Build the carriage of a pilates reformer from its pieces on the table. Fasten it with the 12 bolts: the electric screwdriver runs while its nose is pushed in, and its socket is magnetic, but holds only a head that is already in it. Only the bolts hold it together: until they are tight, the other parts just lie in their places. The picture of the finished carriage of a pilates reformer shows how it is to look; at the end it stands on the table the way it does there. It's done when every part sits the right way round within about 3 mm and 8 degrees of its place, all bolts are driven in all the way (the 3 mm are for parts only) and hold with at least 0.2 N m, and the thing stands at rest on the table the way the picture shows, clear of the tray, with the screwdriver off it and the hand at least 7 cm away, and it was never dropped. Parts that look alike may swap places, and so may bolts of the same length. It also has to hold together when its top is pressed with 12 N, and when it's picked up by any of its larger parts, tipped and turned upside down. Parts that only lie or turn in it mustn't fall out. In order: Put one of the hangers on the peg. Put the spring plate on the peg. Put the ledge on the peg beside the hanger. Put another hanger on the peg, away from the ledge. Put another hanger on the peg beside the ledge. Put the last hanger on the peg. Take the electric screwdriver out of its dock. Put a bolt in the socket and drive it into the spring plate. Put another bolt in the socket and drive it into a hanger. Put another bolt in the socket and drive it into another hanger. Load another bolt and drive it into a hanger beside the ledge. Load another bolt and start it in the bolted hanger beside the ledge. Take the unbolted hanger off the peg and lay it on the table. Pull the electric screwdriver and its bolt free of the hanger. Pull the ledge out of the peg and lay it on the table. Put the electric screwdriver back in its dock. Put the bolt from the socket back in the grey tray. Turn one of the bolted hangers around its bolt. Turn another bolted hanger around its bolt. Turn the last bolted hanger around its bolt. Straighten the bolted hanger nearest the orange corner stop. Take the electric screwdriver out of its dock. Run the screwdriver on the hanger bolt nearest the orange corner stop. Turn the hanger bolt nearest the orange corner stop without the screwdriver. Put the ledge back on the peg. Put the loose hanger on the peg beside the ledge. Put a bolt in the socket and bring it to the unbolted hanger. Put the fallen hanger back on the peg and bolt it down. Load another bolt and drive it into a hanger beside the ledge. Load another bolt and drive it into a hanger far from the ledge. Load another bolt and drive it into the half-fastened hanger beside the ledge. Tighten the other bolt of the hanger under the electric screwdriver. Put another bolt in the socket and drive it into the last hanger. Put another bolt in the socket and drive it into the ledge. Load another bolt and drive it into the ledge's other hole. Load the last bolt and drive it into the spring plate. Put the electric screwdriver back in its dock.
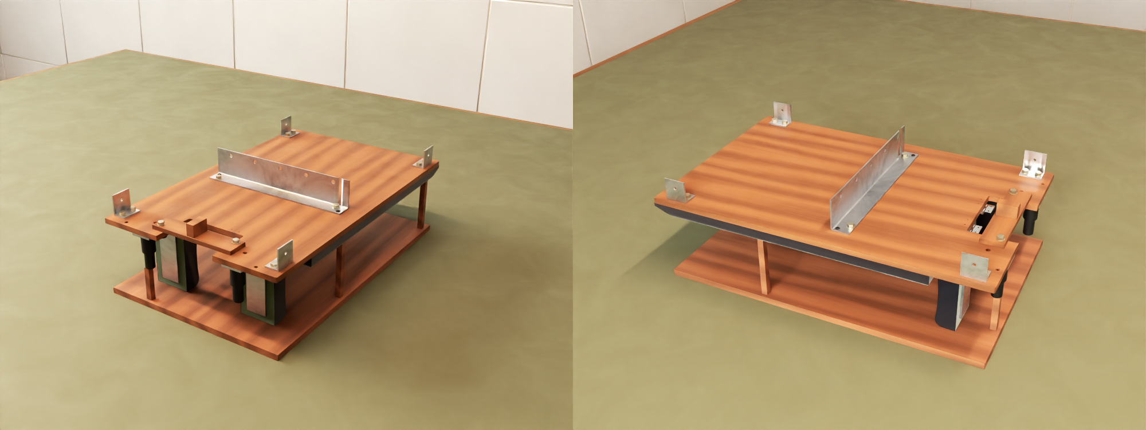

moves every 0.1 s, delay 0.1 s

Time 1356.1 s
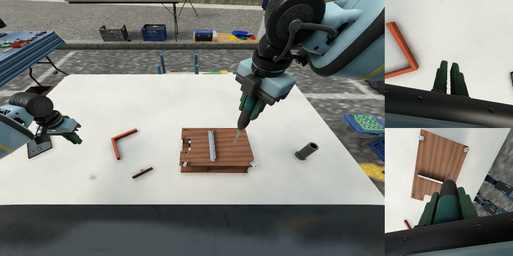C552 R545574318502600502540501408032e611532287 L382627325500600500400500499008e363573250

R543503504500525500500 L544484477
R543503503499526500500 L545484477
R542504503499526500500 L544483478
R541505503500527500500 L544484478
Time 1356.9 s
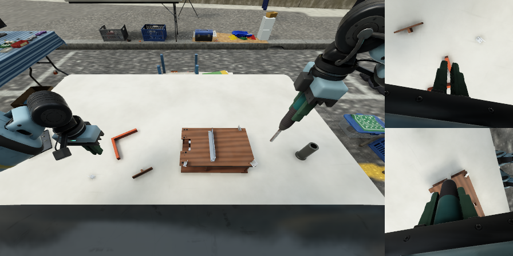C552 R579578321501600500467500406032e631537267 L416615307500600500400500499008e364574252

R540504504500527500500 L523492488
R541504504500527499500 L514496493
R542505503499527499500 L507498496e501496504
R542504503499526499500 L503499498
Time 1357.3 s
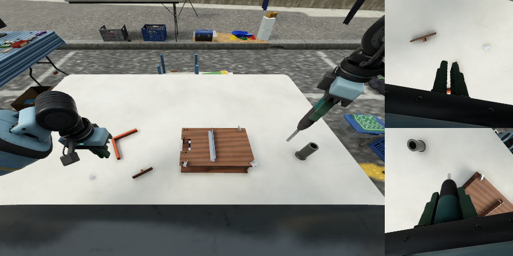C552 R599580323501600498428500430032e636539259 L423612304500600500400500499008e366575255

R543504503500525499500 L501499499e498494501
R544505504500523499500
R544505504500522500500 L500499500
R544505505500520500500
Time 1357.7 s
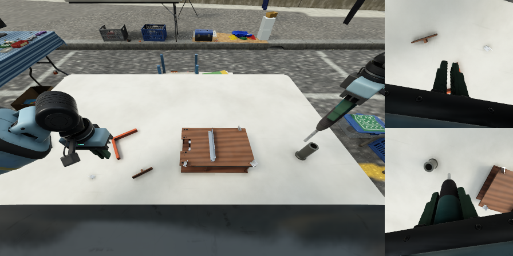C552 R618583324501600497409500458032e639540254 L424612303500600500400500499008e366573255

R540506504500516499500
R532508503500512499500
R522508502500507499500
R511507501500503500500
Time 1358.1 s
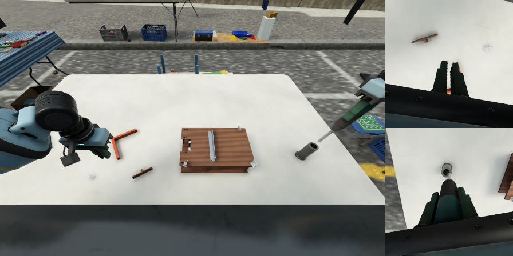C552 R630587326501600497404500473032e640542252 L424612303500600500400500499008e366573255

R503505501
R500503500
hold
hold
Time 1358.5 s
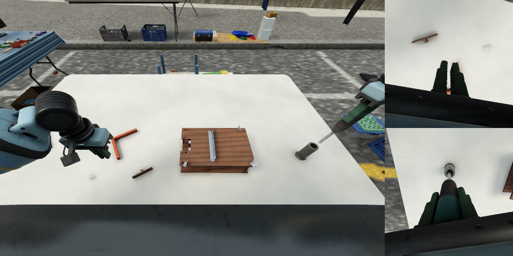C552 R631588326501600497404500473032e640542252 L424612303500600500400500499008e366573255

R499499500
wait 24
R500499500
R500501500
R499504500
R499510500
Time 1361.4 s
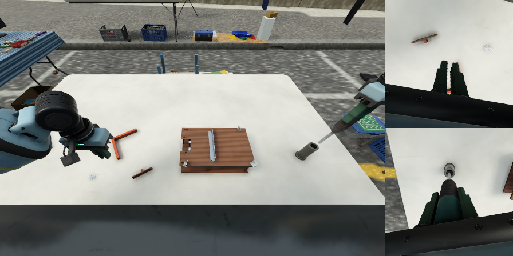C552 R630590326501600497404500473032e640543252 L424612303500600500400500499008e366573255

R499514501e500500499
R500519501
R500522501
R500525500 L500501500
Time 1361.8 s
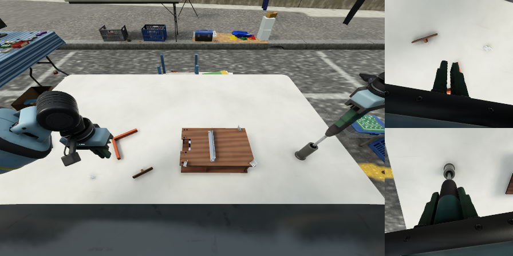C552 R631597326501600497403500474032e640543251 L424611304500600500400500500008e366572256

R500524500
R500524500
R499523500
R499520500
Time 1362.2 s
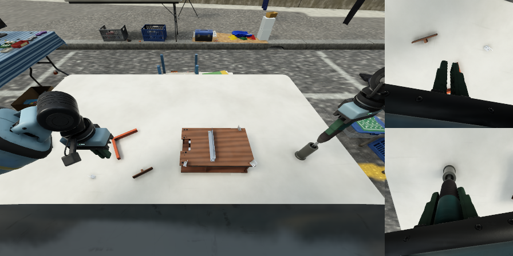C552 R631607326501600497404500474032e640545252 L424611304500600500400500500008e366572256

R499516500
R500509500
R500504500
R500501499
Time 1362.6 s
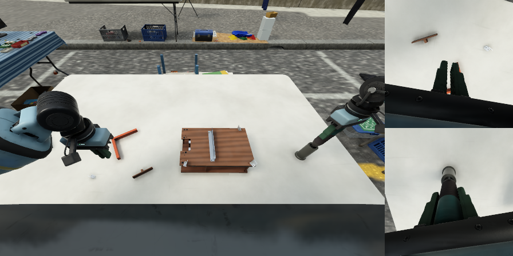C552 R631613326501600497404500474032e640547252 L424611304500600500400500500008e366572256

R500501499
hold
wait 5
R500500500
R500502500
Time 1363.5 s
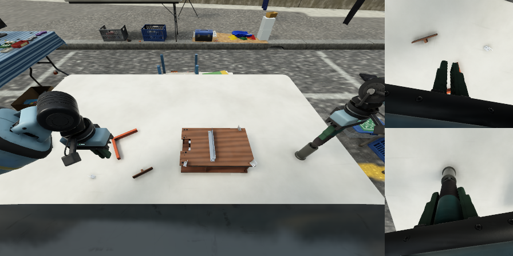C552 R631613326501600497404500474032e640547252 L424611304500600500400500500008e366572256

R500503500
R500503500
R500503499
R500504499
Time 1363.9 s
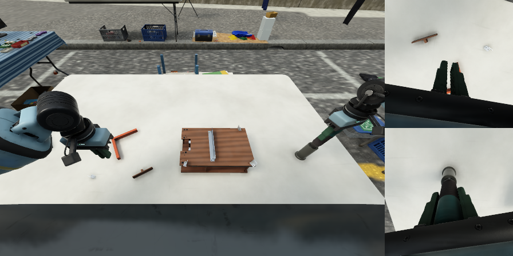C552 R631615326501600497404500474032e640548252 L424611304500600500400500500008e366572256

R500504499
R500503500
R500498500
R499498500500500500500
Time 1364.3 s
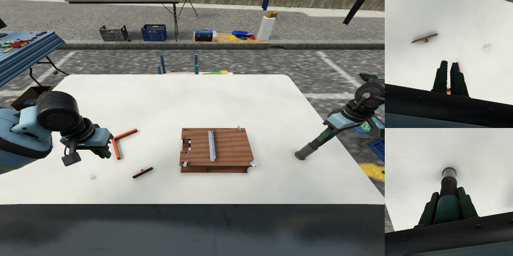C552 R631616326501600497404500474032e640548252 L424611304500600500400500500008e366572256

hold
hold
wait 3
R500500500500500500530
hold
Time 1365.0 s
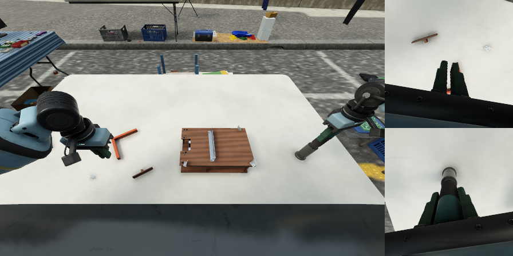C552 R631616326501600497404501474038e640548252 L424611304500600500400500500008e366572256

hold
hold
R500500500
R500497500
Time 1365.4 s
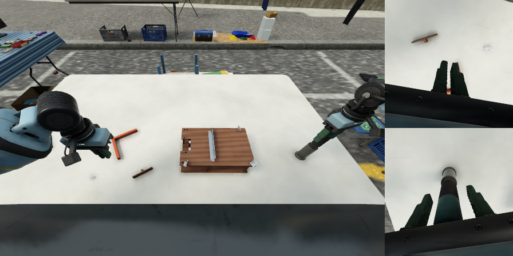C552 R631616326501600497404501474062e640548252 L424611304500600500400500500008e366572256

R500494500
R500488499
R500482499
R500476500
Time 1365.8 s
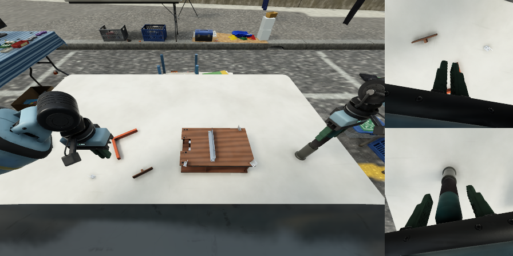C552 R631610325501600497403501474062e640547251 L424611304500600500400500500008e366572256

R499471500
R499468500
R500467501
R501471500
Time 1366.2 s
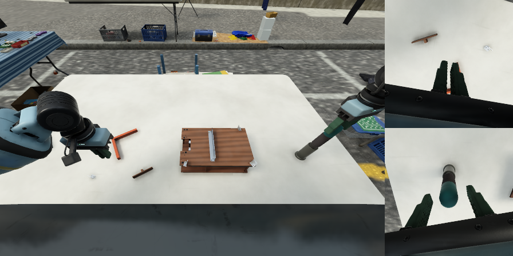C552 R631598326502600498403501474062e641544251 L424611304500600500400500500008e366572256

R500476500
R500484500
R500491500
R500496500
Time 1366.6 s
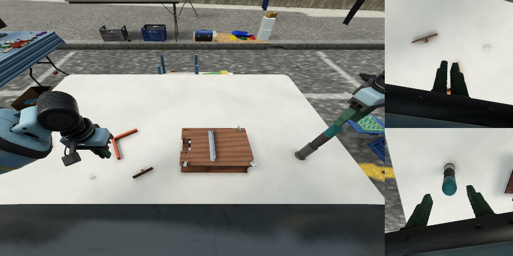C552 R631590326501600497403501474062e641542251 L424611304500600500400500500008e366572256

R500498500
hold
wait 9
R500499500
hold
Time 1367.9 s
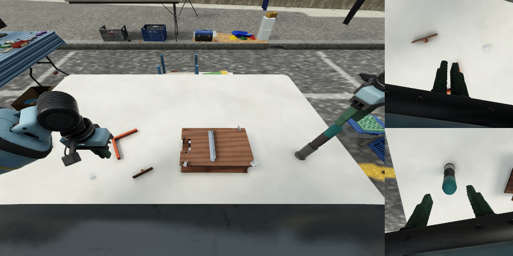C552 R631590326501600497403501474062e641542251 L424611304500600500400500500008e366572256

hold
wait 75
R499500500500500500472 L500500500500500500526
R497499499500499500500 L503500500500501500500
R494497498500498500500 L507501500500503500500
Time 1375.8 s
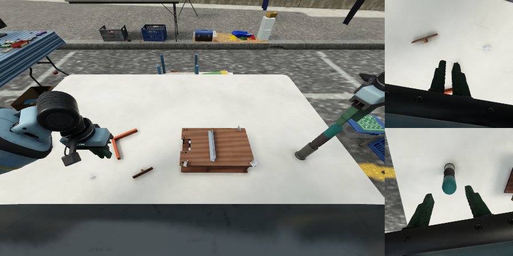C552 R630589325502600497404501473036e641542251 L425611304500600500400500501033e366572257

R488493497500495500500 L514502501500507500500
R480490495500492501500 L522502501500511500500e512506516
R471488492500488501500 L530503501500517500500e515501523
R464487490500484501500 L536504501500523500500e517497528
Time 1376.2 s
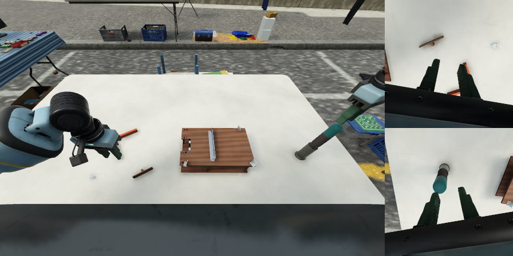C552 R622586323501600498407500462034e641541251 L434612305500600500401500517034e371574263

R459489489500480501500 L538504501500527500500
R458493488500477501500 L537504501500529500500e523501528
R457497488500475501500 L537504501500530500500e522495528
R458500488500474501500e497496508 L536503501500531500500
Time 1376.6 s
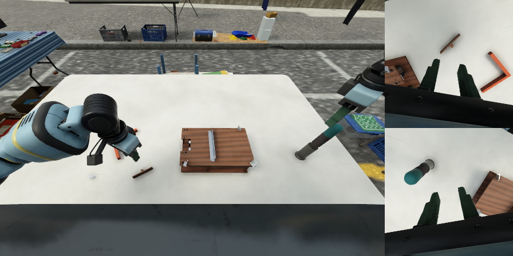C552 R604582318501600498425500434034e640541253 L450614305499600500417500556034e381573276

R459500489500473501500 L535503501500531499500e525501523
R459500489500473501500 L534504501499531499500
R459500489501473501500 L535502502500531499500
R461505488500473501500 L535505501500531500500
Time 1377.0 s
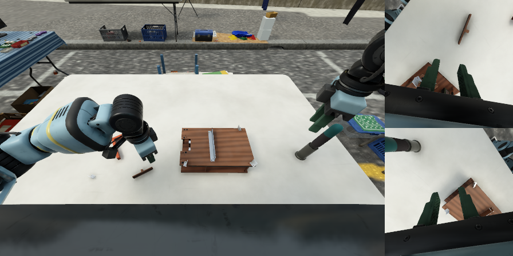C552 R585583313501600500462500408034e638539258 L467616306500600499457501590034e392574285

R464510489500473501500 L536503501500531500500
R467520491499473501500 L537503500500530500500
R473529493500474501500 L538504501500528500500
R479536495500474501500 L539505502500526499500
